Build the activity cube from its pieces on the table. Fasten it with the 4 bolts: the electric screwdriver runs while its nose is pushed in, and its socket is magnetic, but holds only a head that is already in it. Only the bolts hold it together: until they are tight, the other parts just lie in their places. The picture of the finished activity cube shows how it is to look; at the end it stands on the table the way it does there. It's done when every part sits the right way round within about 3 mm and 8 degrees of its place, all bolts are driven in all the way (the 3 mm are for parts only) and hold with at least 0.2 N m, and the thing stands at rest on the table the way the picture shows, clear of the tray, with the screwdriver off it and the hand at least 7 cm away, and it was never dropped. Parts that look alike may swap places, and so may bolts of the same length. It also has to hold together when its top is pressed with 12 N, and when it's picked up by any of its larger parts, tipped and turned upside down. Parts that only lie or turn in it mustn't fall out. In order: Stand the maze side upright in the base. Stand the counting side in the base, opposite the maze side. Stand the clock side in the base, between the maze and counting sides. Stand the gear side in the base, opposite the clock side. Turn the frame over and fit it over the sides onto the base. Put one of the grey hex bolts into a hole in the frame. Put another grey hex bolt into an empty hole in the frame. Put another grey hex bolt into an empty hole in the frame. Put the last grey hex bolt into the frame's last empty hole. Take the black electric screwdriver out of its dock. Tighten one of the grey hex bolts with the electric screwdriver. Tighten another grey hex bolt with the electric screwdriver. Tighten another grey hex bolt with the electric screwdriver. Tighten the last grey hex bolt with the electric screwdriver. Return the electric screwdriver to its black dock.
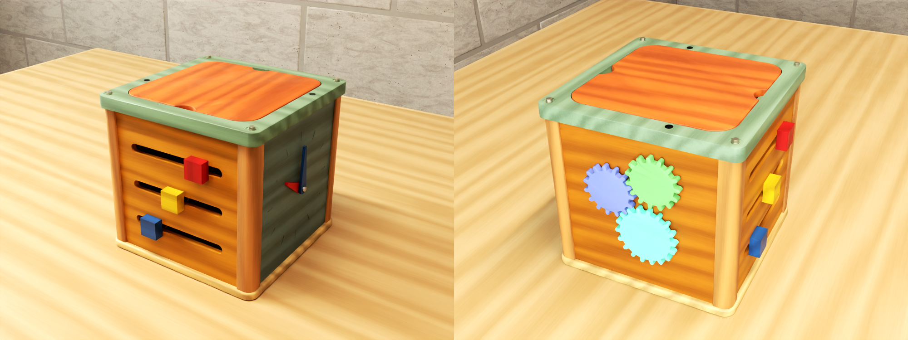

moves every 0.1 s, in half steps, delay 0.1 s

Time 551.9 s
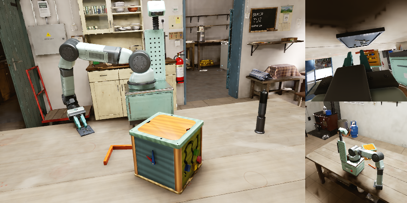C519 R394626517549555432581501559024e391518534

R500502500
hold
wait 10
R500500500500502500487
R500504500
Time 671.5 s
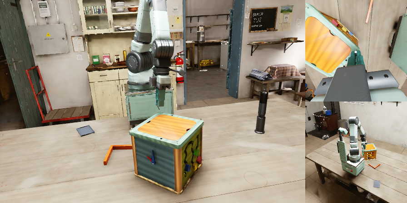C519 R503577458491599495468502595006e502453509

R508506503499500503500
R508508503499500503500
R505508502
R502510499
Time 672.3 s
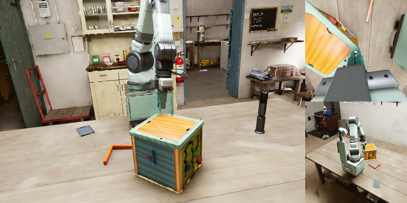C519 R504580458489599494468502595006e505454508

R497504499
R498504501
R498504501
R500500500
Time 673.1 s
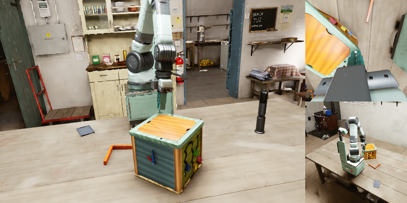C519 R504581458489599494468502595006e505455507

hold
hold
hold
R497500499
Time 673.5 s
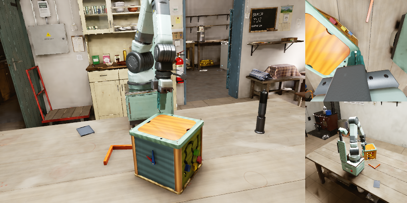C519 R504581458489599494468502595006e505455507

hold
hold
R499502498
R497502499
hold
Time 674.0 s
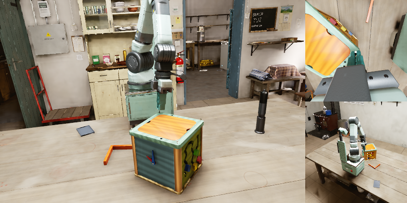C519 R503581458489599495468502595006e505455507

R497502499499500507500
R500502500494500517500
R502504499492500523500
R504504500491500525500
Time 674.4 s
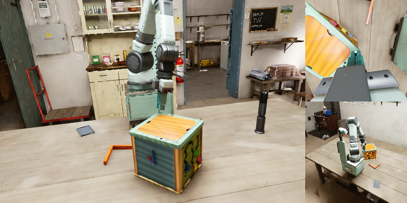C519 R503581458482598492468502595006e508455507

R504504500490500523500
R504504500489500522500
R502504499492500518500
R502504499495500513500
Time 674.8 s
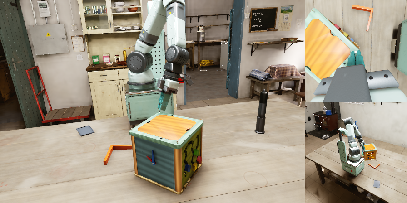C519 R504582458466593486468502595006e521459513

R502506499497500510500
R502508499498500505500
hold
hold
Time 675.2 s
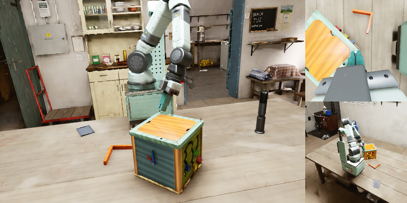C519 R504583459460590485468502595006e527462514

hold
hold
hold
hold
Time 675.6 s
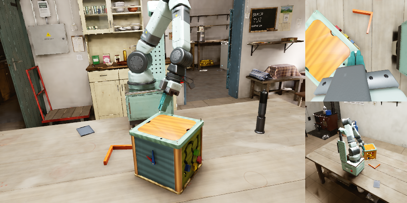C519 R504583459460591485468502595006e527462514

hold
hold
hold
hold
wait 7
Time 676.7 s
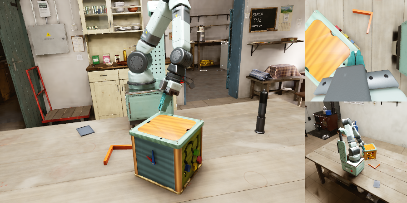C519 R504583459460591485468502595006e527462514

hold
hold
hold
hold
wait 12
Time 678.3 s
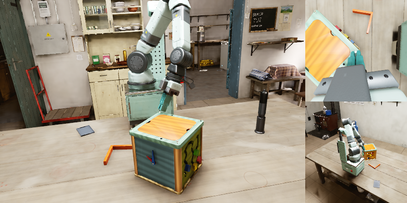C519 R504583458460591485468502595006e527462514

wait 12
R499500498500498500514
R499500498500498500510
R499500498498500501500
hold
R501498502500498500500
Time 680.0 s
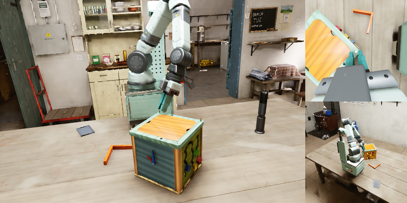C519 R504583458460590484467502594016e527462514

R506486500504490500500
R517470495506480500540
R545466484512462497540
R572472475518444497540
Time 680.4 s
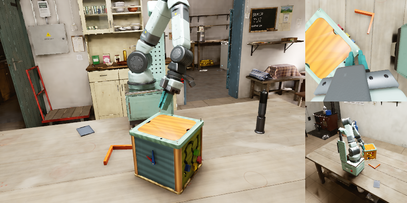C519 R506580458461591483461500592016e525460516

R593480473521436498540
R604486475521434498500
R606492480518438497500
R610494483516442498500
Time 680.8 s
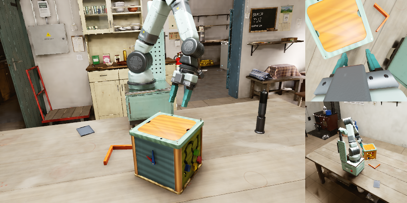C519 R523575453471594482426490567062e520459514

R612492489514444498500
R611492496514446498500
R609494503513448499500
R611494507512448497500
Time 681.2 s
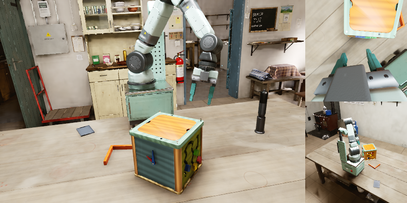C519 R546573451479596482406485530062e524461510

R609494512512450497500
R606494517512450497500
R606496526511450500500
R601498530510452498500
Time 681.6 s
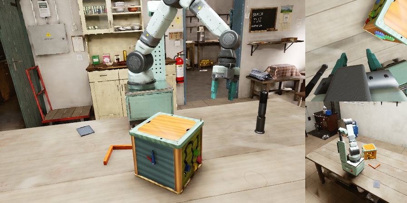C519 R569572453486598485401485493062e529466507

R601498537510452498500
R599498542510452498500
R600498550508452499500
R597498553508454499500
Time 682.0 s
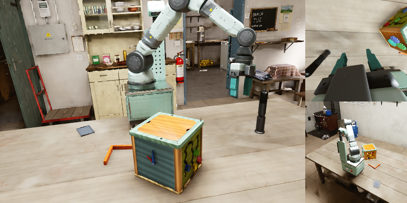C519 R590572461491599488410487458062e536471505

R595498559508454499500
R592498562510452498500
R591498569510450498500
R587498570510450498500
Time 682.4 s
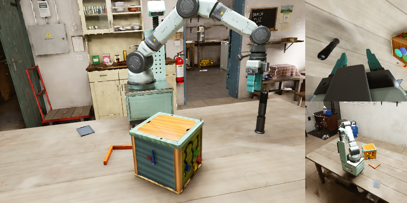C519 R610571472495600492429491430062e543479505

R580498569510450498500
R571500564507450497500
R553508552507456497500
R530516531506470498500
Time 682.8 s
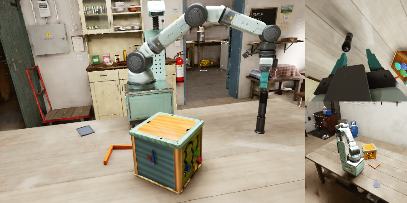C519 R627571487498600498460497409062e552488506

R514514514504484498500
hold
hold
R500500500500500500500
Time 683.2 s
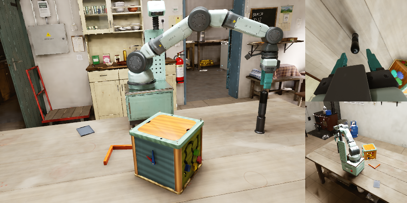C519 R631573491499600501473500404062e554491506

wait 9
R499512503
R500528504
R500546506
R498556505
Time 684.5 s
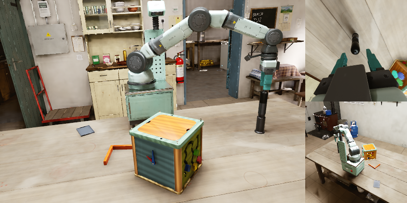C519 R631576491499600501473500404062e555492506

R497564503
R498568501
R500556500
R500542500
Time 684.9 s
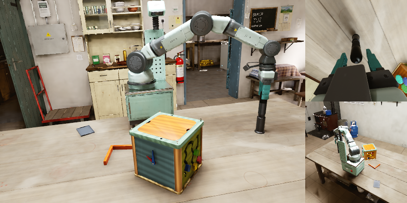C519 R630588492499600501473500404062e557497506

R502524499
hold
hold
R500498500500500500460
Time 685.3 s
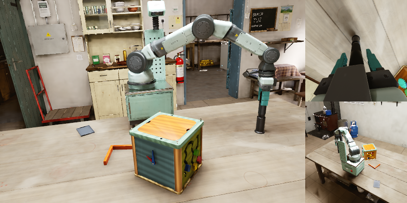C519 R631594492499600501473500404062e559500505

R500500500500500500460
R500500500500500500460
R500500500500500500460
R500500500500500500460
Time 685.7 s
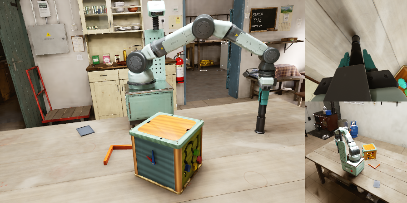C519 R631594492499600500473500404036e559500505

R500500500500500500490
R500500500500500500490
R500500500500500500490
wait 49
R500488500
R500468500
R500442500
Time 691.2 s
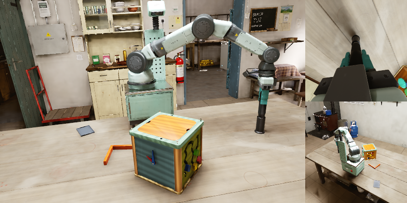C519 R630593492499600500473500404035e558500505

R500422500
R500414500
R497414499
R487416484500504500500
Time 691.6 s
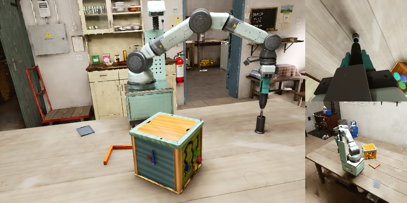C519 R630578492499600500473500404035e555493506

R472426457500512500500
R456438434500518500500
R444450421500522500500
R437458420500520500500
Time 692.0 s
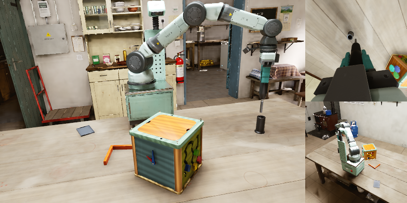C519 R624564483499600501465500406035e549485504

R431460420500518500500
R426462424500518500500
R422466426500518500500
R417470424500518500500
